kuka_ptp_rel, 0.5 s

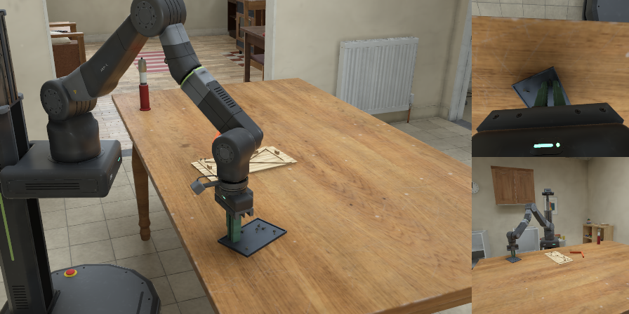R joints 33 60 69 0 50 122, 523 -382 775, 1 -1 -100, -43 90 -1, 10. Torso joints 432. Base. Camera 490 -1420 1420, 3 92 -39, 100 -3 0

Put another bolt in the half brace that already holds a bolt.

PTP_REL {A1 0.01, A2 -0.60, A3 0.06, A4 0.01, A5 0.54, A6 -0.02}
GRIP(0.2)
